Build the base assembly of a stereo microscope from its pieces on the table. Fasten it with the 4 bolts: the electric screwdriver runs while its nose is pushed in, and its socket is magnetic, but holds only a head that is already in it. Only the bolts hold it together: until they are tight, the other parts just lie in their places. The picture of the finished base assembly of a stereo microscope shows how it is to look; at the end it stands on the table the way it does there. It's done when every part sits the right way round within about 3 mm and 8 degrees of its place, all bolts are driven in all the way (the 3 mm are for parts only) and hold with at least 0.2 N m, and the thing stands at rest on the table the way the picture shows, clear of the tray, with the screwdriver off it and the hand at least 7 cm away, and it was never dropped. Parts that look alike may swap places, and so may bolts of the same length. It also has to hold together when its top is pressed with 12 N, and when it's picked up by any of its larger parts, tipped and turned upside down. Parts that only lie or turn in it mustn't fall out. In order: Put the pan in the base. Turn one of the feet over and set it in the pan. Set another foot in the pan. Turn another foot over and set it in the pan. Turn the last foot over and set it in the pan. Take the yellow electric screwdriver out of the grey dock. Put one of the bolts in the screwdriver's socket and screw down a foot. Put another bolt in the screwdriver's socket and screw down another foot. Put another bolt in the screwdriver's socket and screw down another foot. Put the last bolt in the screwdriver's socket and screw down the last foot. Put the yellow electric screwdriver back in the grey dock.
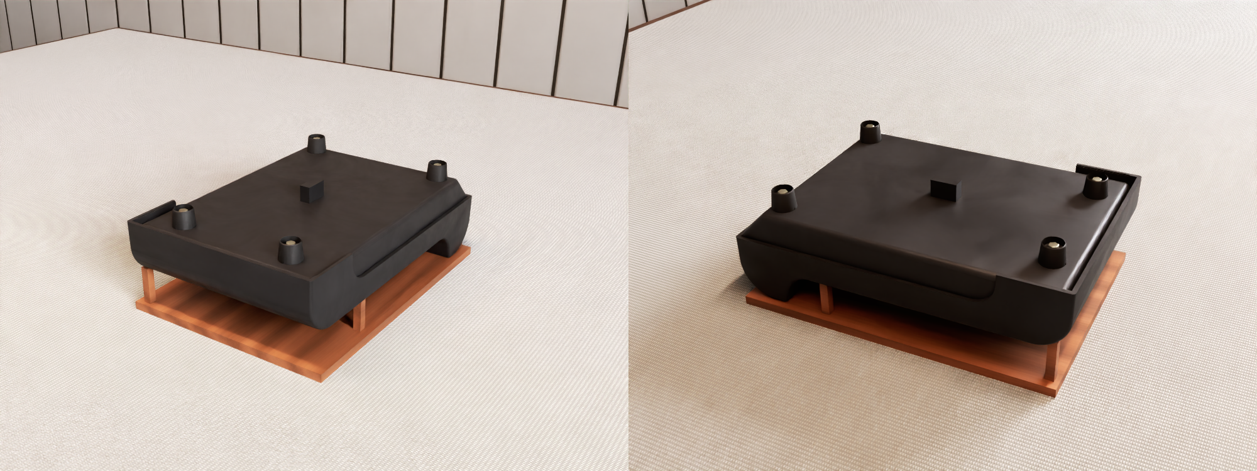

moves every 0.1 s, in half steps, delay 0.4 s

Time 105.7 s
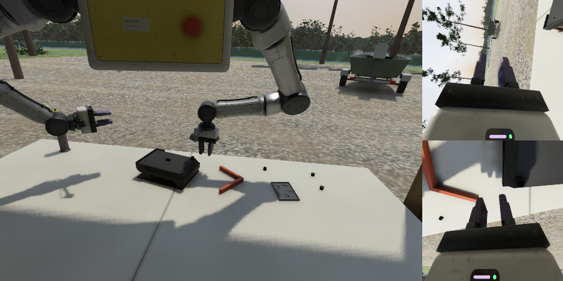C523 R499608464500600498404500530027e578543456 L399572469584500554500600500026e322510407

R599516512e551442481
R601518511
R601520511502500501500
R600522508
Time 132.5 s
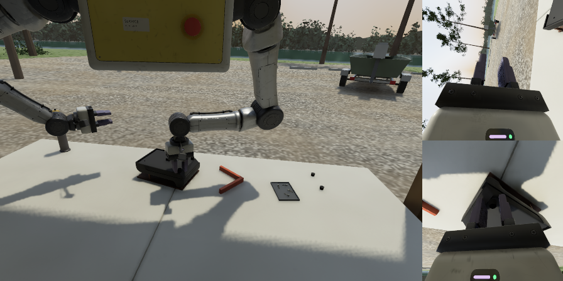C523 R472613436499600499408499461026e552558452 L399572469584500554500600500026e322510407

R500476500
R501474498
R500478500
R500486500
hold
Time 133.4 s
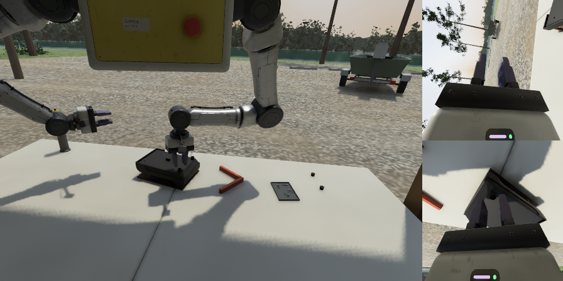C523 R472606436499600499408499461026e552557454 L399572469584500554500600500026e322510407

B499499498
B498493488
B496482472
B492471455
B491464444
B493462440
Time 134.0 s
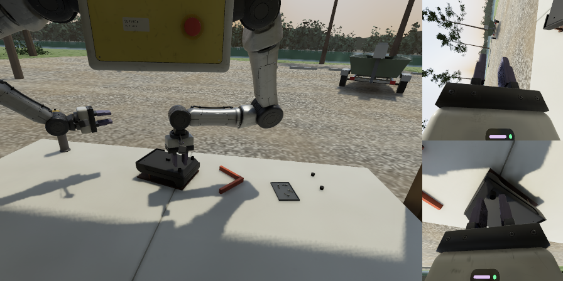C523 R472606436499600499408499461026e552557454 L399572469584500554500600500026e323510407

B495464444
B497471455
B499481471
R494500498 B500493488
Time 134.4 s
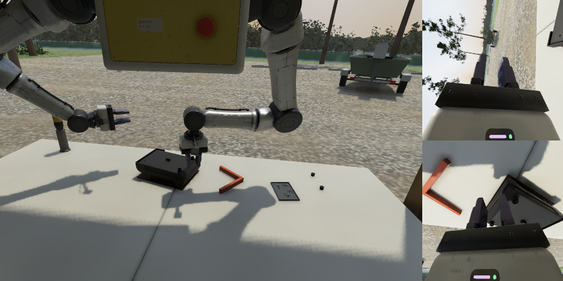C523 R488606434499600498404499473026e570557442 L420572476590500543500600500026e336510424

hold
hold
hold
hold
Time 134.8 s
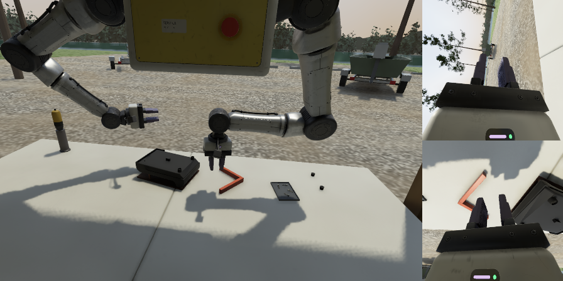C523 R507606430499600499401499486026e589557427 L446572482595499531501600500026e354510442

hold
hold
hold
hold
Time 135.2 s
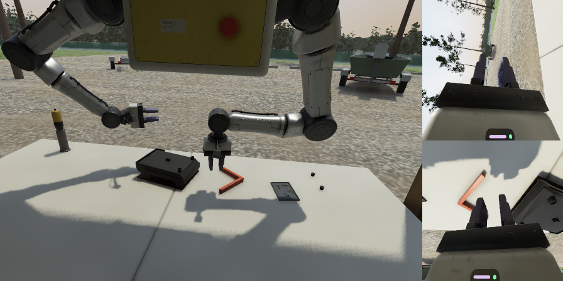C523 R506606431499600499401499486026e588557427 L444572482595500530500600500026e354510442

hold
hold
hold
hold
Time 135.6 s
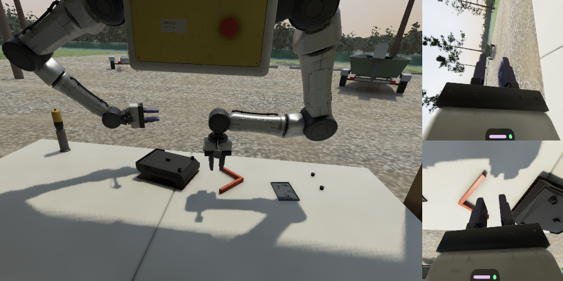C523 R506606431499600499401499487026e588557427 L445572482595500530500600500026e354510442

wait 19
R504500501
R514498504
R532494509
R557494516
R578498523
R592502527
R598506528e582444491
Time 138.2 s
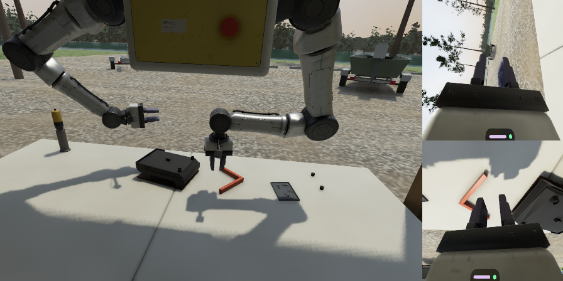C523 R508606431499600499401499487026e590557427 L445572482595500530500600500026e354510442

R598510528
R597510530
R596512529
R597512527
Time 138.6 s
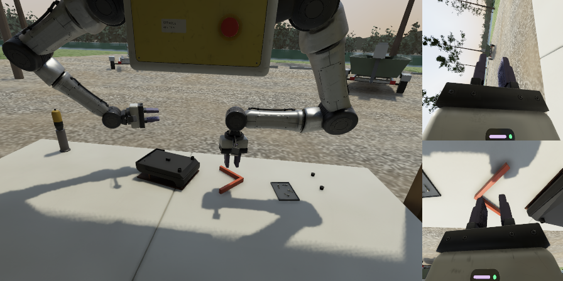C523 R523605435499600499401499487026e604549425 L445572482595500530500600500026e355510442

R598512526e553442482
R598512526501500498500
R600514527
R600514527
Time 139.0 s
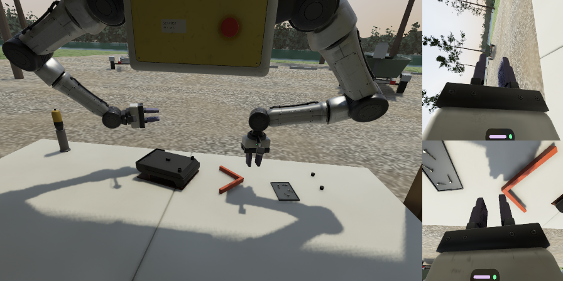C523 R545608442499600499401498487026e620536421 L445572482595500530500600500026e354510442

R600514527
R597514527
R595516526
R597518527e514470497
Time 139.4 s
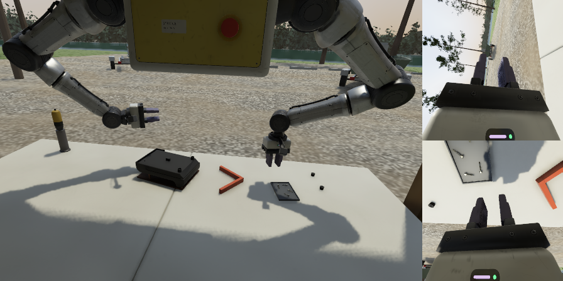C523 R567610448499600499401499487026e631524416 L445572482595500530500600500026e354510442

R597520527
R592522527
R581528522
R565532518
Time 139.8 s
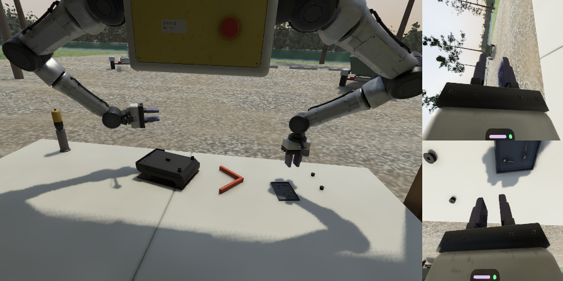C523 R588614454499600499401499487026e636516413 L445572482595500530500600500026e354510442

R542534513501500498500
R523532508
R508524503
R503512499
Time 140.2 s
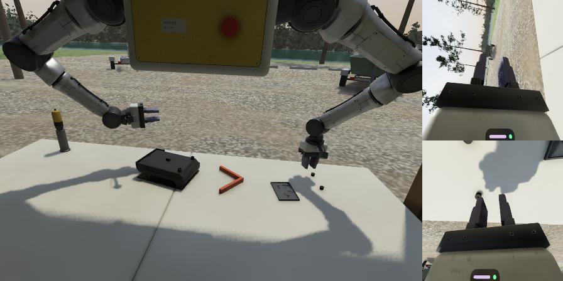C523 R609619459499600500401499487026e638513413 L445572482595500530500600500026e355510442

hold
R500502500
hold
hold
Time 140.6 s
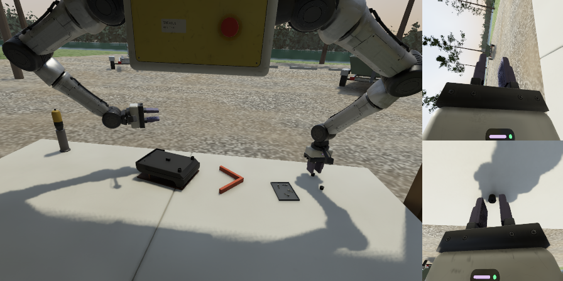C523 R615626462499600500401500487026e636516415 L445572482595500530500600500026e355510442

hold
hold
hold
hold
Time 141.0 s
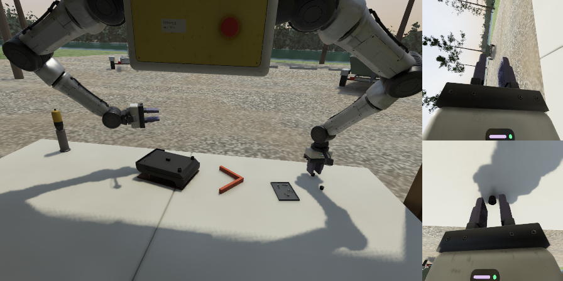C523 R615626462500600500401500487026e636516415 L445572482595500530500600500026e355510442

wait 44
R500504500
R500510500
R500514500
R500514500
R503510499
R500504500
hold
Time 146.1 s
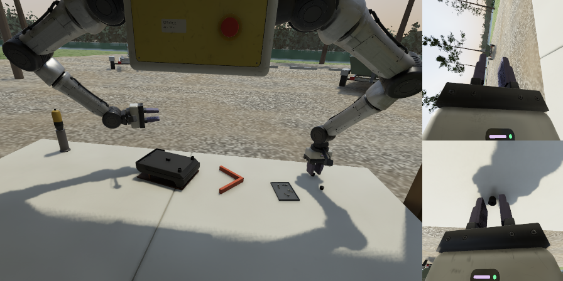C523 R615627462500600500401500487026e635517415 L445572482595500530500600500026e355510442

R500500500500500500474
R500500500
hold
hold
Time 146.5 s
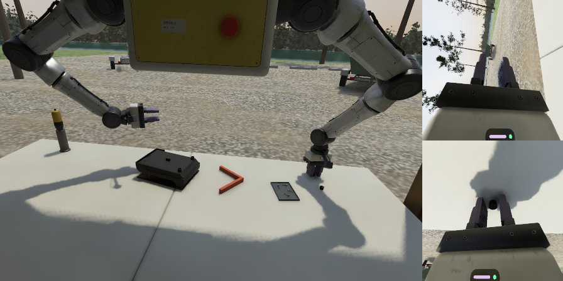C523 R615630461500600500401500487026e634518416 L445572482595500530500600500026e355510442

hold
hold
hold
hold
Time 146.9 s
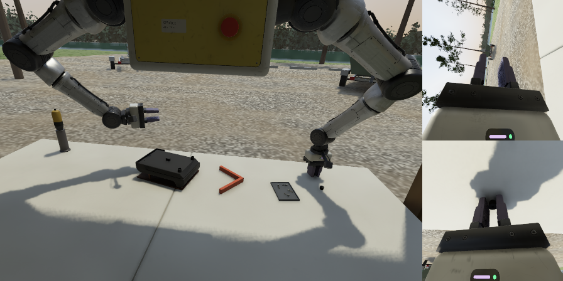C523 R615630461500600500401500487015e634518416 L445572482595500530500600500026e355510442

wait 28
R500498500 L504500501500502500500
R499490502 L514502500500506500500
R493482503502502504500 L532508502500514500500
R478472505505504510500 L555518503500526500500
R458464506509508515500 L574530503500536500500
R431464510515514524500 L586540504500542500500
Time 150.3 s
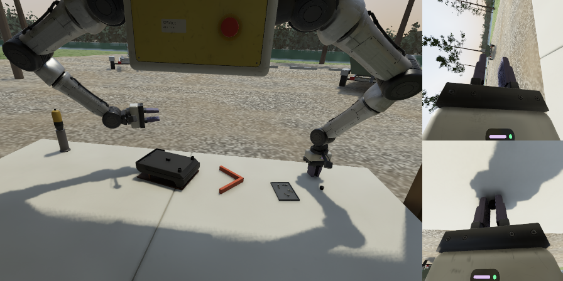C523 R615629461500600500401500487014e634518416 L445572482595500530500600500026e355510442

R410468513517516533500e506492487 L592546502500544500500
R398472514518518538500 L593550501500544500500
R392474515519518541500 L592552502500544500500
R391476513518518543500 L590554501501546503500
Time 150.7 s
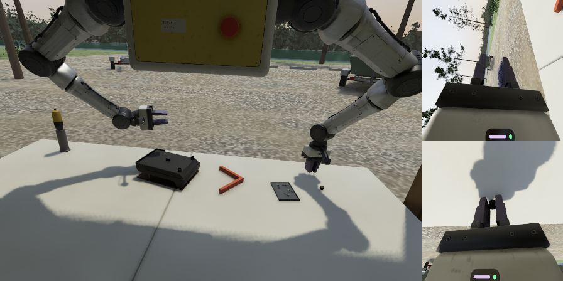C523 R610624462493600504401493491014e636515413 L456576482599499512501600500026e361517450

R391476513516516541500 L588552497501544503500
R391478513515516543500 L583544494500538500500
R391478510515516543500e482534502 L573534488500530500500
R391478510512514544500 L555522481502520501500
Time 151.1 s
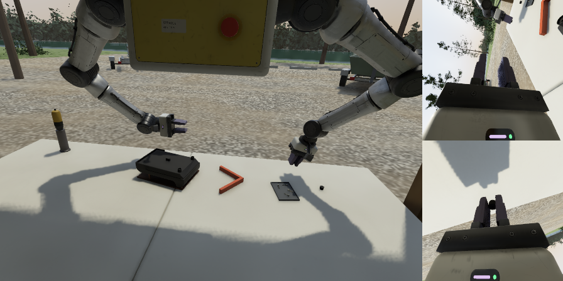C523 R588617466469593520405468501014e637516411 L476587483598499478501600500026e382528468

R390476512512512544500 L540510483502510501500
R390476514512512544500 L522504488499504502500
R391476513511512545500 L513502492
R396476513508510546500
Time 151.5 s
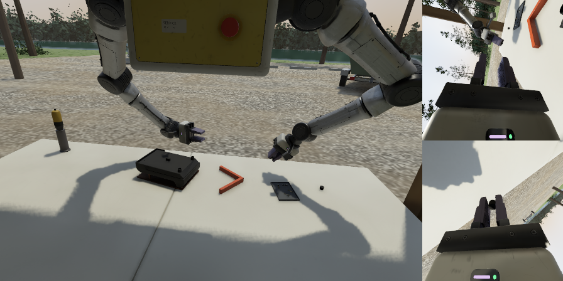C523 R565612468445576535421439507014e633522410 L494597482587499451501600499026e407536478

R397476512508508546500
R397476512508506546500
R397476512508504546500e436546544
R407478514506504542500
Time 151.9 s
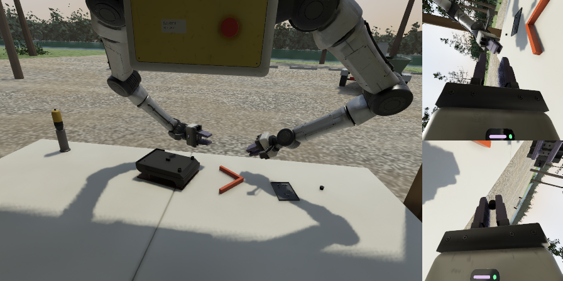C523 R541607471428550547447416507014e627531416 L500598479584499446500600499026e413537479

R422482514506502535500
R445490507505500525500
R466494504502500516500
R487496501
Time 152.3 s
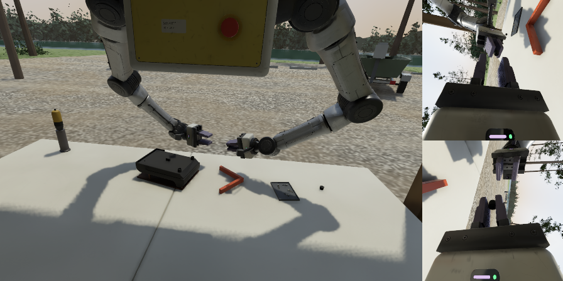C523 R518602474418519553479402504014e614541426 L501598478584499446500600499026e414537479

hold
hold
hold
R499500502
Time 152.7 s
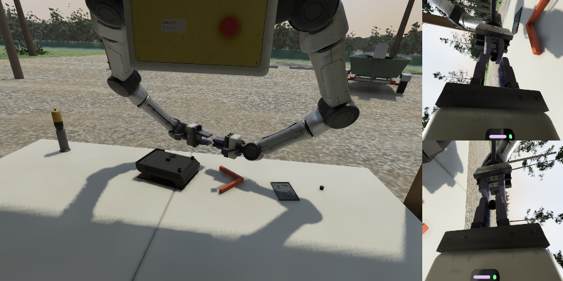C523 R505599476416501554500400501014e604547430 L501598479584500446500600499026e414537479

hold
hold
hold
hold
hold
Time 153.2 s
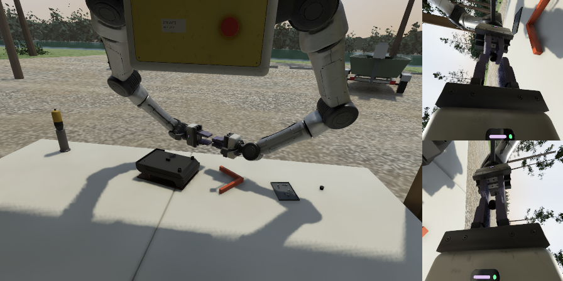C523 R505599476416501554500400501014e604547430 L501598479584499446500600499026e414537479

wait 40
L504500498
L510500495
L514502493
L515502491501502498500
L513502492
L512500493500500500500
hold
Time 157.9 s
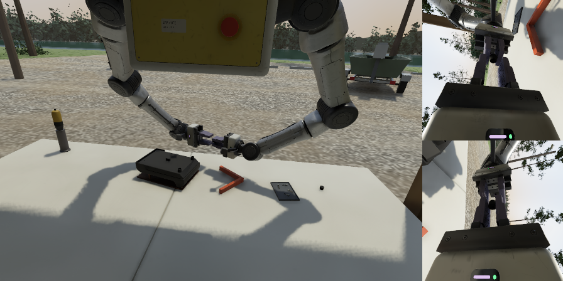C523 R505599476416501554500400501014e604547430 L502598478584499446500600499026e414537479

hold
L500500500500500500474
hold
hold
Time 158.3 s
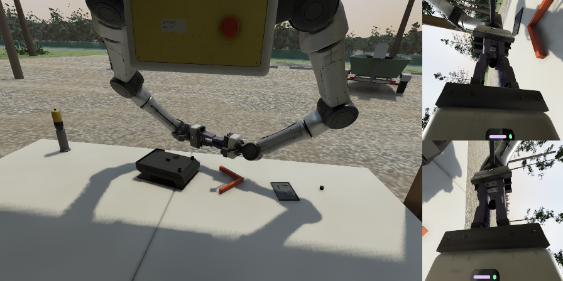C523 R505599476416501554500400501014e604547430 L505599476584499446501600500026e416538479

hold
hold
hold
hold
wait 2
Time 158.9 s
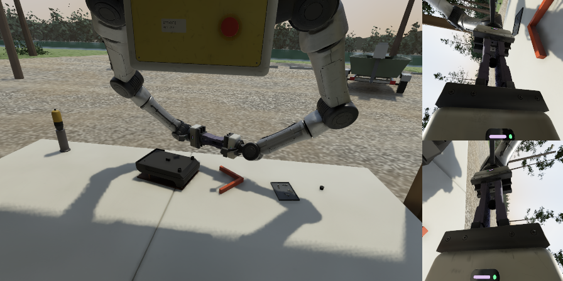C523 R505599476416501554500400501014e604547430 L505599476584499446501600500014e416538479

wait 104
R500500500500500500514
R500500500500500500512
hold
hold
hold
hold
hold
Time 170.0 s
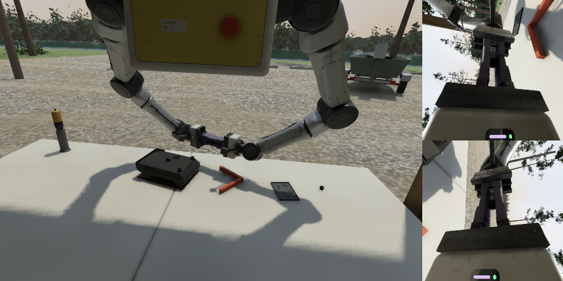C523 R505599476416501554500400501019e604547430 L505599476584499446501600500014e416538479

R505500496 L494500501
R512500493 L488500504501496503500
R529502485502500494500 L476500508498488511500
R546504477501500484500 L460500510495480518500
R567510470500498471500e559464472 L446500506491470528500
R581514467501498462500 L436500499488462537500
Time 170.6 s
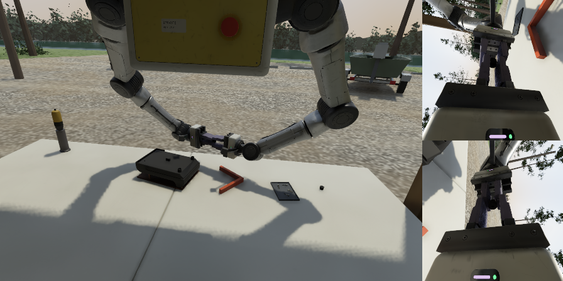C523 R505599476416501554500400501026e604547430 L504599476584499446501600500014e416538479

R592518465502494453500 L429498492484458542500
R598522464500492450500 L424496484482456543500
R601522466500490450500 L425498480479456546500
R600520465500488450500 L426500478479458546500
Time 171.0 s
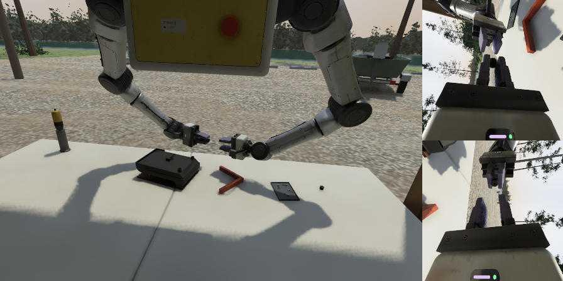C523 R515600471416511554488401501026e613542425 L496599478591510459487599495014e403534478

R592518469499486454500 L430500478482462543500
R582516470496486459500 L436500477484466540500
R582516473497486460500 L439502477484468540500
R594522466495484456500 L430504471482468546500
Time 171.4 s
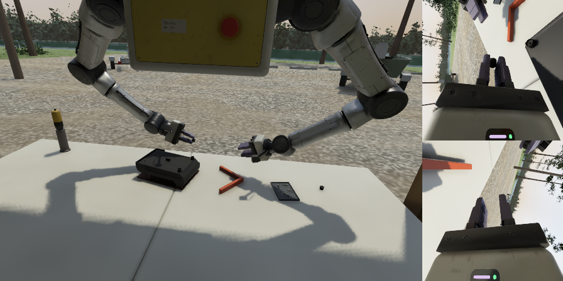C523 R536604463423541549453412498026e627531413 L480598475592538486460587473014e381523471

R606522466493480452500 L423504469481466552500
R607520467492478454500 L421504467481466555500
R606520466492476454500 L420508465481470555500e479488474
R604522465489474455500 L420512465483472556500
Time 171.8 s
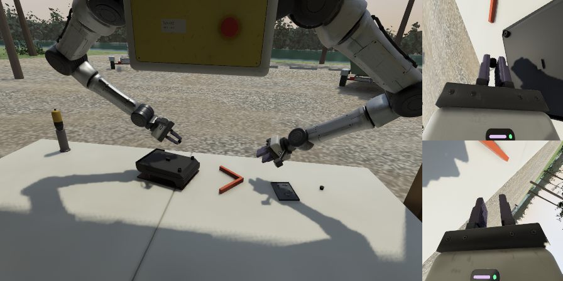C523 R555608456436565540427432493026e633525397 L466598470577564503446567449014e369515464

R602524464485474457500 L425520465484476557500
R605524468484474459500 L439530472488482552500
R602524468483472460500 L457536479492488542500
R593528470484474463500 L475540486494494527500
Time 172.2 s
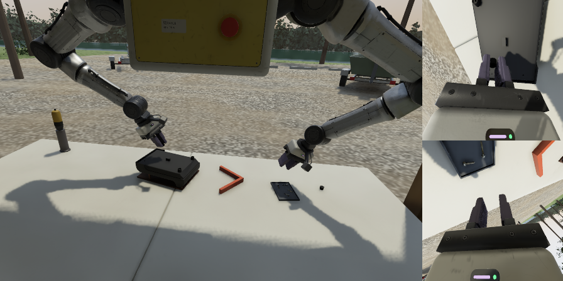C523 R578612449457586527410461482026e638515393 L448599462544590507441534427014e362509458

R574532474485478469500 L489536495496498514500
R550534482488486478500 L496526499498500506500
R525532490493492488500 L497514501
R509524494 L500506500
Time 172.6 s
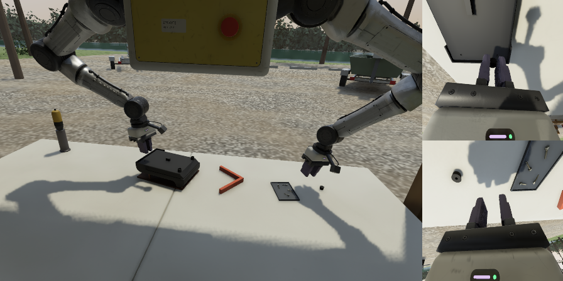C523 R601617441482598510407487465026e640510394 L435605455507600501445505417014e364513458

R501514498
hold
hold
hold
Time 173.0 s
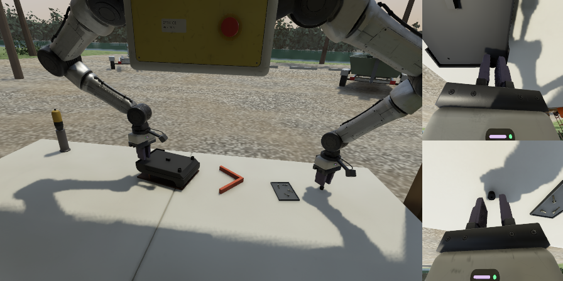C523 R613624437499600500411499455026e639513395 L433611455500600500446500416014e367516460

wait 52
R500506500 L500502500
R500514500
R500516500 L499504502
R503514499 L499506502
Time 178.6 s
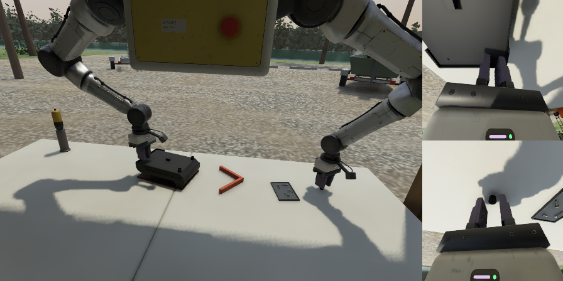C523 R614626437499600500411499455026e639514395 L433611455501600500446500416014e367517460

R500508500 L500506500
L500504500
R500500500 L500504500
hold
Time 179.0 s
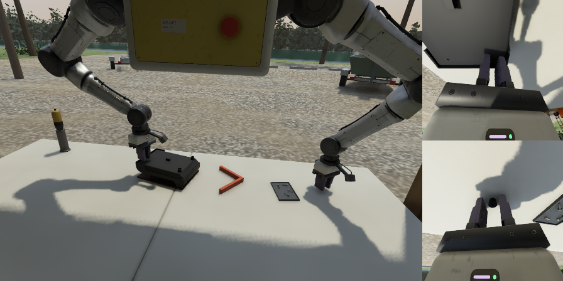C523 R614629437499600500411499455026e638516396 L433612455501600500446500416014e367517460

hold
R500500500500500500474
R500500500 L500500500
hold
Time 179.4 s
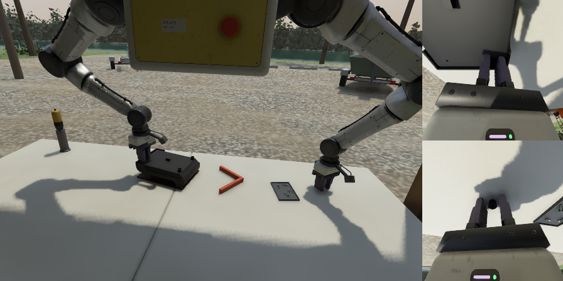C523 R614630437499600500411499455026e637517396 L433613455501600500446500416014e367517460

hold
hold
hold
hold
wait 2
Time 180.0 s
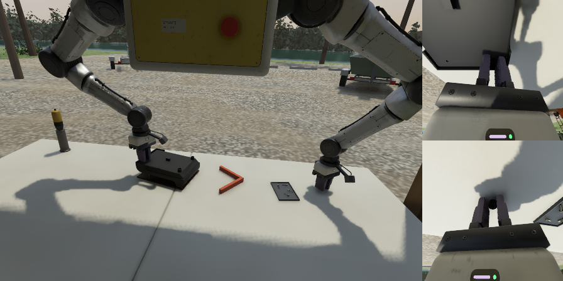C523 R614629437499600500411499455016e637517396 L433613455501600500446500416014e367518460

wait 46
L500500500500500500514
L500500500500500500512
hold
hold
hold
hold
hold
R500494500 L500494500
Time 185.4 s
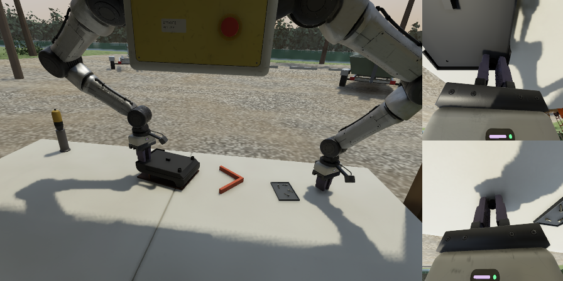C523 R614629437499600500411499455015e637517396 L433613455501600500446500416021e367518460

R497486501 L503486499501500498500
R487474501507502504500 L512476500499508490500
R473460504512506510500 L522468500499516480500
R453452510520514518500 L540464497500524467500
R432450516525520524500 L559466498502532453500
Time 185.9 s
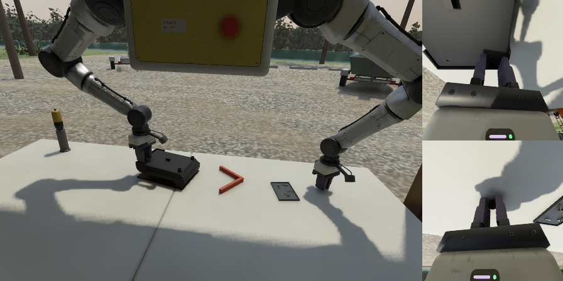C523 R614629437499600500411499455015e638516396 L433612455501600500446500416026e367517460

R415452516523528527500 L569468497503536447500
R407456518521534530500 L573470498506536444500
R403462518517538533500 L575472499511536443500e508496517
R404466516513540535500 L575472499514534442500
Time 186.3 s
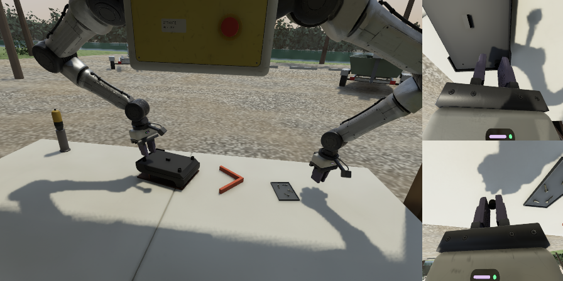C523 R606620439490599512408496461015e640511393 L440605455520598498435512425026e364513458

R404468516508540539500 L575472499518530440500
R402468515506540542500 L573472498520528439500
R400470514504536545500 L573472495524526442500
R400470514503530547500 L572472497527522441500
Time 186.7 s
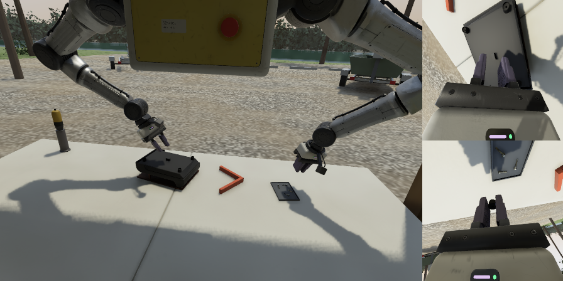C523 R585610442474592530404478485015e640511387 L456598454558582493429545446026e364511460

R400468514502516549500 L572472497528518439500
R397468512500504550500 L570474495529514440500
R399470513500494550500 L566476498528508446500
R401472512502484552500 L562480497523504453500
